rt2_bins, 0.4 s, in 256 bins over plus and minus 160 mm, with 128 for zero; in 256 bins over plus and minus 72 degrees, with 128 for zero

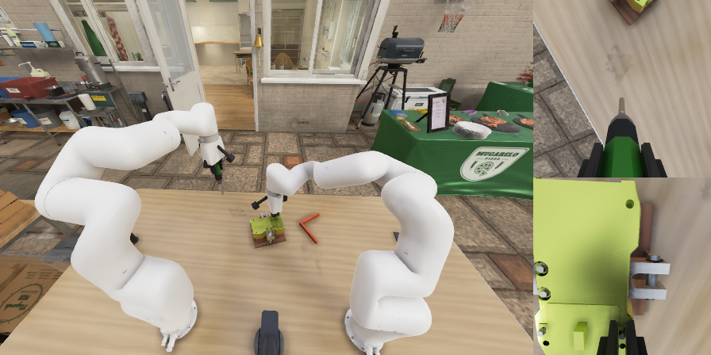R 472 -7 109, 0 -1 -100, 94 33 0, 6. L 554 265 314, 1 1 -100, -91 41 -1, 32. Camera -76 4 816, 75 4 -66, 5 -100 0

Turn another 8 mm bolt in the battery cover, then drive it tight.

0 128 127 127 128 128 105 235 128 128 128 128 128 128 193
